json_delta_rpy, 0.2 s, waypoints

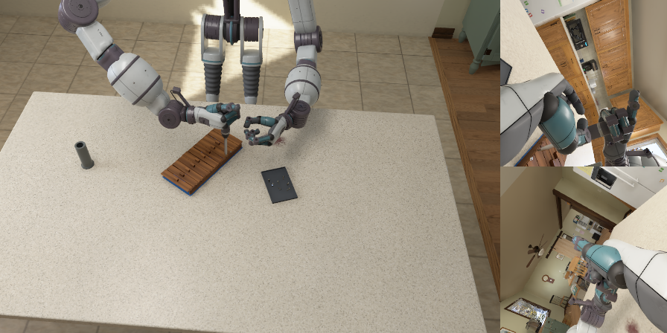R 535 100 259, -57 82 11, 82 57 -3, 0, tips 87 116 98, 32 48 85, 7 46 76. L 581 107 183, 15 -97 21, -99 -13 9, 1, tips 24 -43 133, 27 -74 136, 8 -54 92. Base. Camera 1721 210 1376, -63 -4 -77, -8 100 1

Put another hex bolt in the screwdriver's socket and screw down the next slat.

{"right": {"position": {"x": 0.0, "y": 1.0, "z": -0.2}, "rotation": {"roll": -0.2, "pitch": -0.2, "yaw": 0.0}, "thumb": {"thumb_x": -3.4, "thumb_y": 2.2, "thumb_z": 0.1}, "index": {"index_x": 0.7, "index_y": 0.6, "index_z": -3.3}, "middle": {"middle_x": 0.2, "middle_y": 1.3, "middle_z": -3.7}}, "left": {"position": {"x": -0.5, "y": 0.0, "z": -0.4}, "thumb": {"thumb_x": 0.1, "thumb_y": 0.4, "thumb_z": 0.0}, "index": {"index_x": 0.0, "index_y": 0.6, "index_z": -0.1}, "middle": {"middle_x": -0.3, "middle_y": -0.2, "middle_z": -0.2}}, "base": {"forward": 0.1, "left": -0.1, "turn_left": 0.0}}
